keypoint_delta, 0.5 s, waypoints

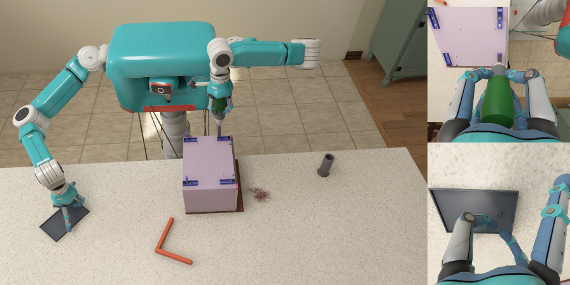R -519 1056 599, 0 100 0, 98 0 19, 9, tips 0 -11 111, 97 0 108, 0 11 111, -95 0 110. L 15 767 807, 1 100 -1, -74 1 67, 27, tips 0 23 122, 21 0 123, 0 -18 122, -21 0 122. Base. Camera 1088, -1 76 65, 100 1 0

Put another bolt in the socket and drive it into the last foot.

R500500501494499499503499501t500500500i500500500m500500500r499500499 L500506500511500490489500510t500475486i460496469m502538468r538496472
